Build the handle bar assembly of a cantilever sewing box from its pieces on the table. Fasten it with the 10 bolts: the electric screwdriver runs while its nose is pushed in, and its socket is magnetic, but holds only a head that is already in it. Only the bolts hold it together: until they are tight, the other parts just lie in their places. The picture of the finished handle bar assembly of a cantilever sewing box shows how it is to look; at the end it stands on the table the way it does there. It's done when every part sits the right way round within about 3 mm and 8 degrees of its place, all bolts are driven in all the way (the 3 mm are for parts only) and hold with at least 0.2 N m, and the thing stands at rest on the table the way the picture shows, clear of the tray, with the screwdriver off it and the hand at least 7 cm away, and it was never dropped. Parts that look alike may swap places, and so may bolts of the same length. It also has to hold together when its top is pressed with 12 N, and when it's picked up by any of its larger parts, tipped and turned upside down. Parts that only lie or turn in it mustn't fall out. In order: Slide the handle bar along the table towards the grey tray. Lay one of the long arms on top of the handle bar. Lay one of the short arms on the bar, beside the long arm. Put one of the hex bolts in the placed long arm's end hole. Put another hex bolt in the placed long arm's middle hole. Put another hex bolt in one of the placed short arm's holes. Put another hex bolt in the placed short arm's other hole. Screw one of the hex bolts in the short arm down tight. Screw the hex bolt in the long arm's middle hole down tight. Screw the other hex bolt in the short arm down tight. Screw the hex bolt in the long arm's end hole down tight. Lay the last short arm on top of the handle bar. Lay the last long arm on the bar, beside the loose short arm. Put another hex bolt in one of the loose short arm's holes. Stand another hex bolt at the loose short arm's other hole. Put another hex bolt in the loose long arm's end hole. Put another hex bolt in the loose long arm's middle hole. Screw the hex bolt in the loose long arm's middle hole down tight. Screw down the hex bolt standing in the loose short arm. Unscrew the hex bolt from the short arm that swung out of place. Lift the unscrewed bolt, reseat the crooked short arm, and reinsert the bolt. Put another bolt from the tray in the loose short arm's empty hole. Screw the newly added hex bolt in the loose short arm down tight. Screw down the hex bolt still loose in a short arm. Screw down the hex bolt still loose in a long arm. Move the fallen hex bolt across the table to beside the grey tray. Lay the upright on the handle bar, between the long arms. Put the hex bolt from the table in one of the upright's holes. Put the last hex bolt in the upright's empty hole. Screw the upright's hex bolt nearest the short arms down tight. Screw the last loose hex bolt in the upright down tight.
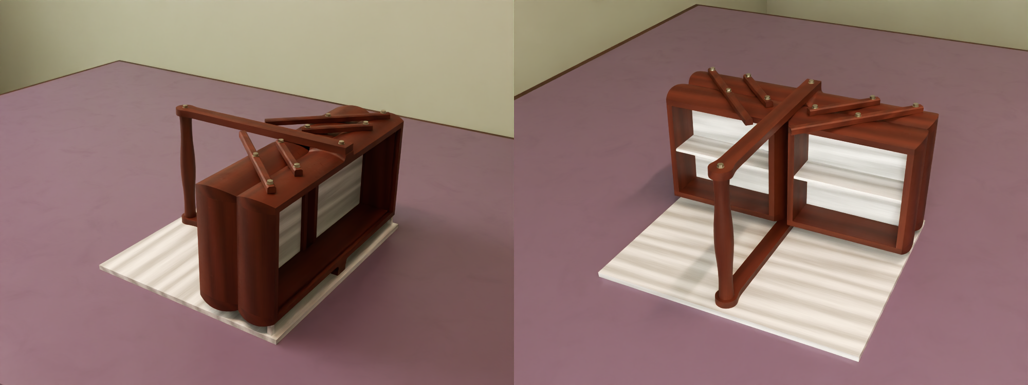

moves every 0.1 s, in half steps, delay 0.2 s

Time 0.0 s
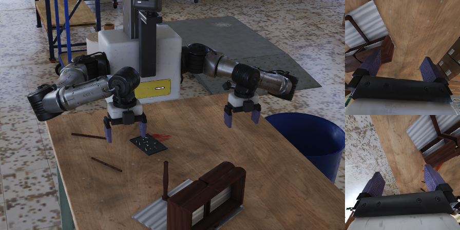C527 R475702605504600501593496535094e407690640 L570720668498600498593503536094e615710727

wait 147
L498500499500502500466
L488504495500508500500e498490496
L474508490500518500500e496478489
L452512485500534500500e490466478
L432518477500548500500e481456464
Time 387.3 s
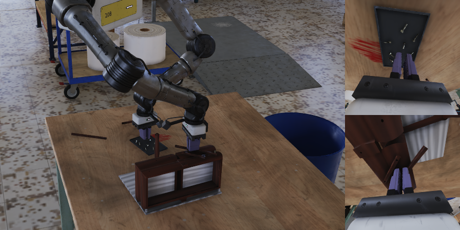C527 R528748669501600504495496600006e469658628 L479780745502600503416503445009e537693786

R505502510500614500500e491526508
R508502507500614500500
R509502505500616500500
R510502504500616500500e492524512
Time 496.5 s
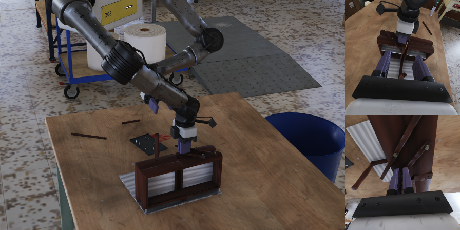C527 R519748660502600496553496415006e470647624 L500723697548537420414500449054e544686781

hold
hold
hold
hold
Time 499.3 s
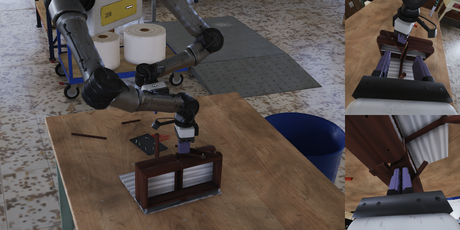C527 R520748663501600504502496600006e452671625 L500723697548537420414500449054e544686781

R502500501500618500500
R502500501500618500500
R502500501498618499500e483530517
R502500501498618499500
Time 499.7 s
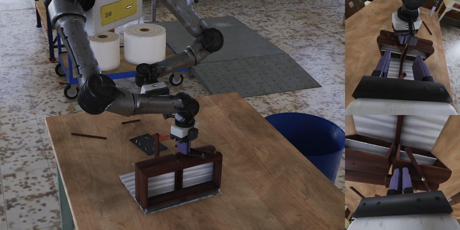C527 R521748662503600502585496552006e448677629 L500723697547537420414500449054e544686781

R502500501500618500500
R502500501501618498500e482530524
R500500500501618498500
R500500500500618500500
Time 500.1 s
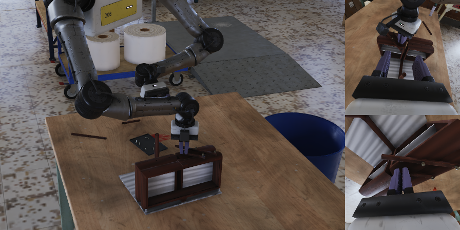C527 R520748660504600498594496467006e444684633 L500723697548537420414500449054e544686781

R500500500500596500514
R500500500498510499504
R500498500500424500500
R500500500500388500500
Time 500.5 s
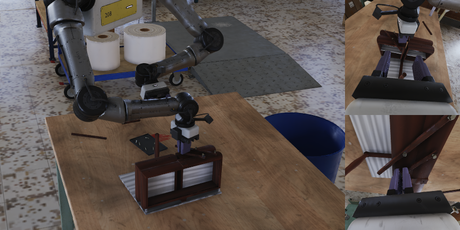C527 R520748660503600497577496437006e442689638 L500723697547537420414500449054e544686781

R500500500500382500500
R500500500500380500500e519466472
R501500498500380500500
R500500497500382500500
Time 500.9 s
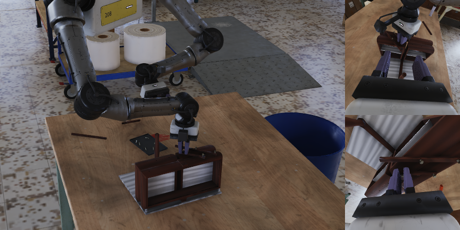C527 R521748661504600500598496520010e445683632 L500723697548537420414500449054e544686781

R497500500500382500500e519466479
R499500502500380500500
R501498498500382500500
R500500500500382500500
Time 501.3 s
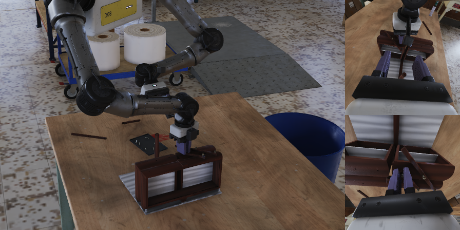C527 R521748663503600503555496583010e449676628 L500723697548537420414500449054e544686781

R499500502500382500500e522468484
R500500500499380502500
R501498498499382502500
R500500500500382500500
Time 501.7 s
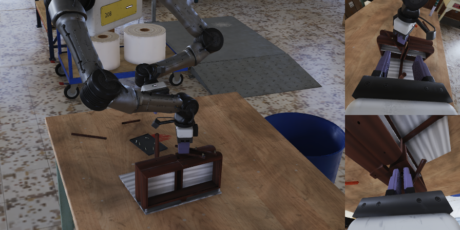C527 R519748664500600504459497591010e453669624 L500723697547537420414500449054e544686781

R499500502502380501500e521468492
R500500500500380500500
R501498498500382500500
R500500500500382500500
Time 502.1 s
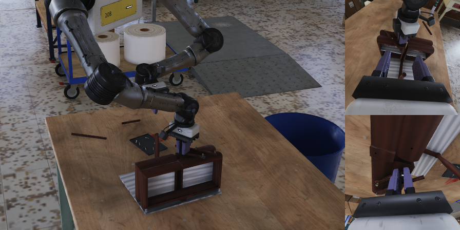C527 R518748663497600502403497525010e458663623 L500723697548537420414500449054e544686781

R500500500500382500500e524470497
R500500500500382500500
R501498498500380500500
R500498500500380500500
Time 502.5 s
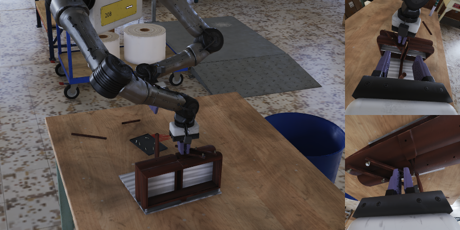C527 R517748662497600499413497450010e462657622 L500723697548537420414500449054e544686781

R500500500500382500500
R502500501500382500500e524472506
R500500500500382500490
R500500500500380500500
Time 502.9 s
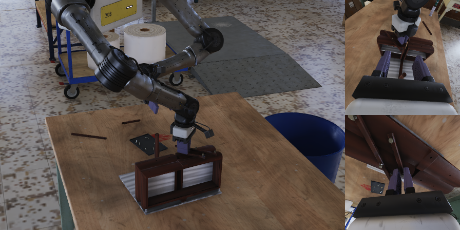C527 R518748660499600497485496401010e466652623 L500723697548537420414500449054e544686781

R498500499500392500500
R500500500500436500500
R502500501500478500500
hold
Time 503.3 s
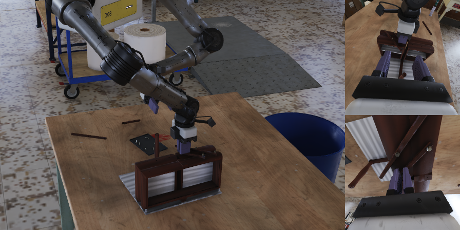C527 R519748660502600497554496416006e470648623 L500723697548537420414500449054e544686781

hold
hold
hold
hold
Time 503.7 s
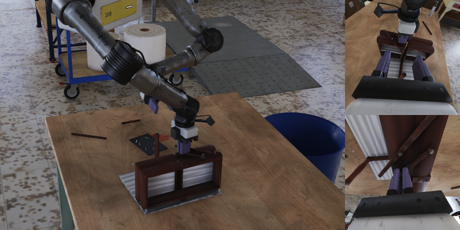C527 R519748660502600496555496417006e470648624 L500723697547537420414500449054e544686781

hold
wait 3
R502500501500526500500
R502500501500574500500e491510498
R500500500500608500500
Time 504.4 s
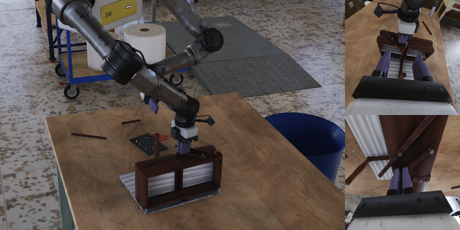C527 R519748660501600496542496409006e469648624 L500723697548537420414500449054e544686781

R500500500501618498500
R502500501501620498500
R502500501500620500500e483522498
R502500501500620500500
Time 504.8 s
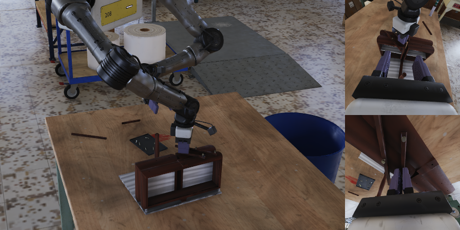C527 R517748661498600497457497410006e465653622 L500723697547537420414500449054e544686781

R502500501500618500500
R500498500500618500500
R500498500500618500500e482522500
R500498500500620500500
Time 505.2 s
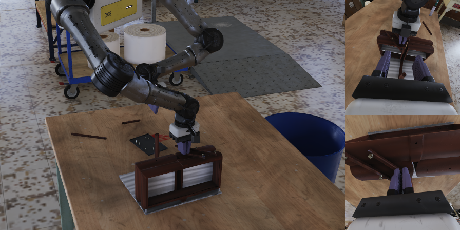C527 R517748662496600499406496467006e461659622 L500723697547537420414500449054e544686781

R500498500500620500500
R500498500500618500500
R500498500500618500500e482524505
R500498500500620500500
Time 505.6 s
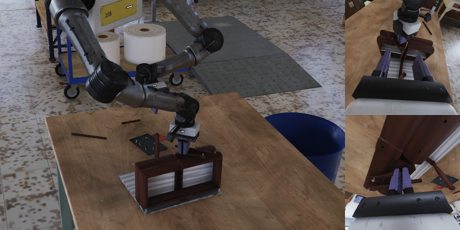C527 R518748664498600503421496562006e457665623 L500723697547537420414500449054e544686781

R500498500500620500500
R500498500501618498500e482526508
R500498500501618498500
R500498500502618501500
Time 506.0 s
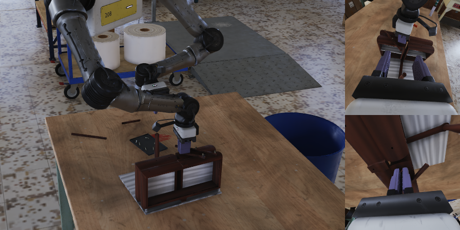C527 R520748664501600504488496599006e453670625 L500723697547537420414500449054e544686781

R500498500502620501500
R500498500500620500500e482528514
R500498500498620499500
R500498500500618500500
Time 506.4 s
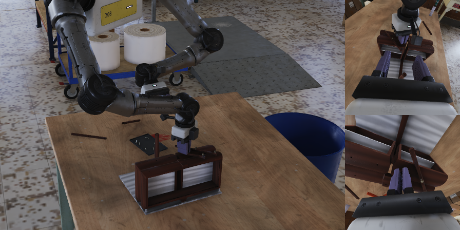C527 R521749662503600502578496563006e448677628 L500723698547537420414500449054e544686781

R502498501501618498500e483530520
R502498501500618500500
R502498501500618500500
R502500501498618499500e483530528
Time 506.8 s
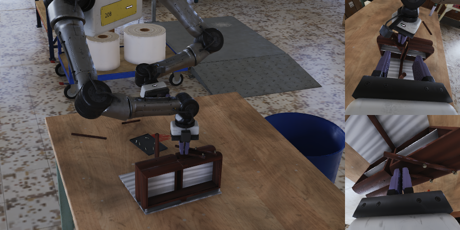C527 R520749660503600499598497479006e445684633 L500723697547537420414500449054e544686781

R502500501498618499500
R502500501500566500514e486526525
R502500501501472498504
R500500500501404498500
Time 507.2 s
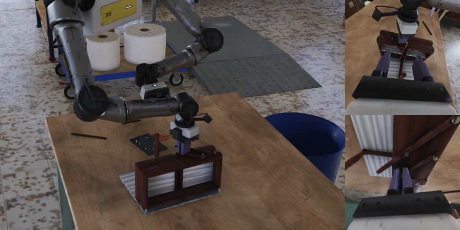C527 R519749660502600497569496427007e441691639 L500723698547537420414500449054e544686781

R500500497500382500500
R500500497500380500500e518462468
R500500500500382500500
R500498500500382500500
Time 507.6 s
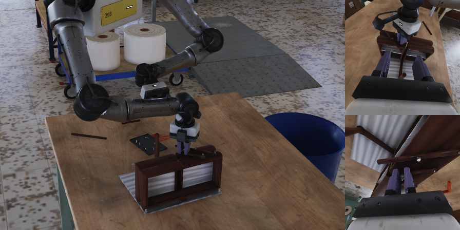C527 R521748661504600500600496506010e444685634 L500723697548537420414500449054e544686781

R500500500500382500500e521466476
R500500500500382500500
R501498498500382500500
R500498500502382501500
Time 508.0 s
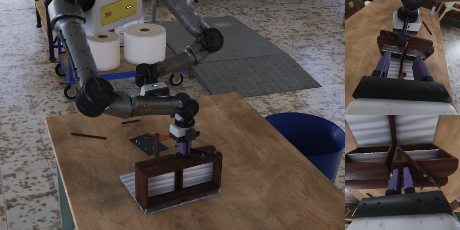C527 R521748663504600503559496581010e448677628 L500723697548537420414500449054e544686781

R500500500502382501500e522468484
R500500500500382500500
R500500500498382499500
R499500502500382500500
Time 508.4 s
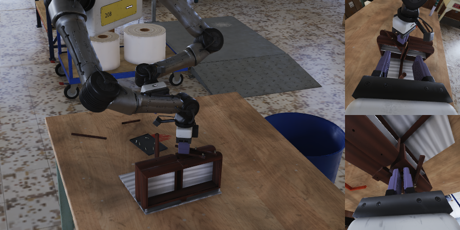C527 R520748664501600504485496599010e452671625 L500723697548537420414500449054e544686781

R500500500500382500500e524466491
R501498498500382500500
R501498498500382500500
R499500502500382500500
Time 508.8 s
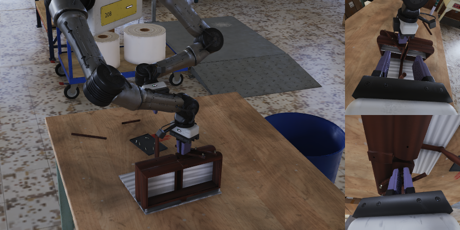C527 R518748663498600503414496550010e456664623 L500723697548537420414500449054e544686781

R499500502500382500500
R500498500500380500500e524470497
R501498498500382500500
R501500498500382500500
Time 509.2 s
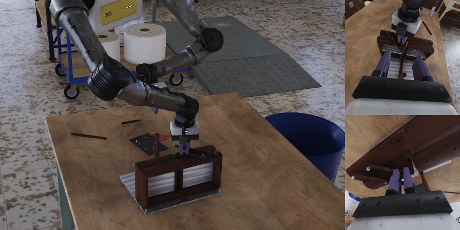C527 R517748662497600499411497454010e461659622 L500723697548537420414500449054e544686781

R500502500500382500500
R499500502500382500500e524472503
R500500500500382500500
R500500500500380500490
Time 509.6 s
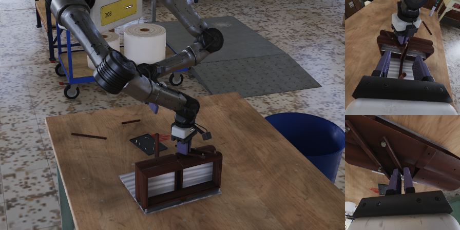C527 R518749661498600497469496405010e465653623 L500723697548537420414500449054e544686781

R499500502500380500500
R500498500500410500500
R501500498500456500500
R500500500
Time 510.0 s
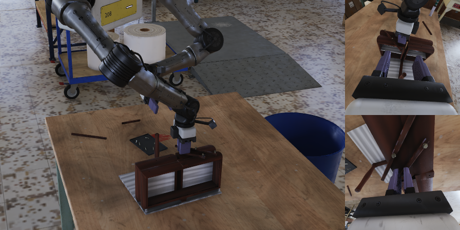C527 R519748660501600496548496412009e469649623 L500723697548537420414500449054e544686781

hold
hold
hold
hold
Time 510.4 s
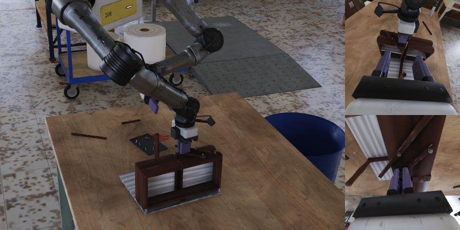C527 R519748660502600496552496415006e469649623 L500723697548537420414500449054e544686781

hold
hold
hold
hold
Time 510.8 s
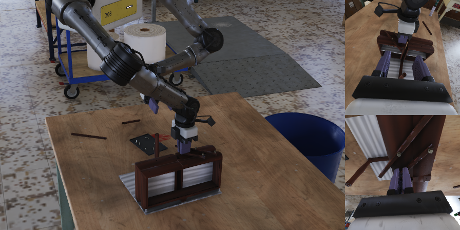C527 R519748660502600496552496415006e469649623 L500723697548537420414500449054e544686781

R500500500500502500500
R500502500500536500500e498502499
R500502500500584500500
R502502501500610500500
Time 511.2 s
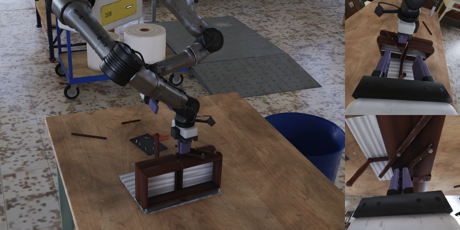C527 R519748660501600496543496410006e469649623 L500723697547537420414500449054e544686781

R502502501500618500500
R502502501500620500500
R502502501500620500500e482524500
R502502501501618498500
